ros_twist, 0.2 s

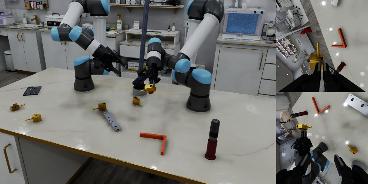R 381 30 301, -24 73 -63, -28 -68 -68, 64. L 402 218 249, 81 23 -54, -59 35 -73, 4. Camera 1453 545 674, -86 -33 -39, -36 93 1

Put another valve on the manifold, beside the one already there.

right_twist: {linear: {x: 0.011, y: 0.022, z: 0.037}, angular: {x: 0.10, y: 0.13, z: -0.09}}
right_gripper: {position: 0.065}
left_twist: {linear: {x: -0.078, y: -0.129, z: 0.019}, angular: {x: 0.43, y: -0.13, z: -0.53}}
left_gripper: {position: 0.000}
